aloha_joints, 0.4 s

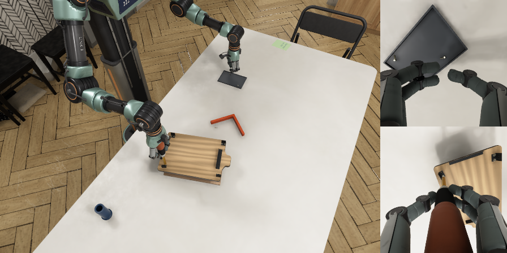R joints 6 31 97 31 -100 -91, 449 -401 221, 2 0 -100, -7 100 -1, 18, tips 0 -18 145, 12 16 146, -12 18 146. L joints 4 10 74 10 -79 -44, 426 313 50, 0 0 -100, -75 67 1, 11, tips 0 15 130, 12 -14 131, -12 -14 131. Torso joints 900. Base. Camera 828 -720 1088, -32 45 -83, 86 52 -5
[0.072, 0.172, 1.295, 0.174, -1.373, -0.775, 0.09, 0.000, 0.015, 0.130, 0.012, -0.014, 0.131, -0.012, -0.014, 0.131, 0.100, 0.542, 1.687, 0.546, -1.745, -1.581, 0.14, 0.000, -0.018, 0.145, 0.012, 0.016, 0.146, -0.012, 0.018, 0.146, 0.900, 0.000, 0.000, 0.000]

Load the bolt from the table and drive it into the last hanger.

[0.072, 0.172, 1.295, 0.174, -1.373, -0.775, 0.09, 0.000, 0.014, 0.130, 0.012, -0.014, 0.131, -0.012, -0.014, 0.131, 0.104, 0.565, 1.718, 0.572, -1.774, -1.561, 0.03, 0.000, 0.013, 0.129, 0.012, -0.005, 0.136, -0.012, -0.011, 0.131, 0.900, 0.000, 0.000, 0.000]
